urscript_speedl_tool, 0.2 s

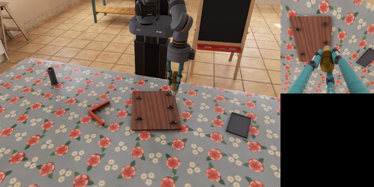R 165 597 870, 0 100 -1, 73 1 68, 36. Base. Camera 766, -1 60 80, 100 1 0

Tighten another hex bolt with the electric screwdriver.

speedl(in_tool([-0.001, 0.002, 0.001, 0.00, 0.00, 0.00]), a=5)
rq_move(255)
set_base([0.000, 0.000, 0.00])
